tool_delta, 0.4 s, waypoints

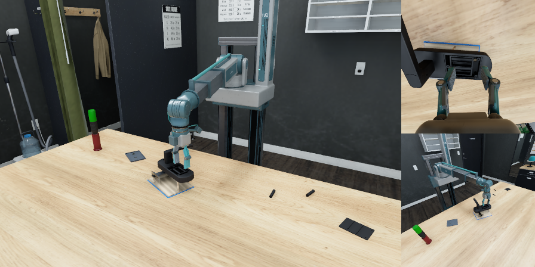R -86 505 999, 0 100 0, 69 0 -72, 54. Base. Camera 1378, -1 35 93, 100 2 0

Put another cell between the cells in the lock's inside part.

R559583490499500438506 B500501500
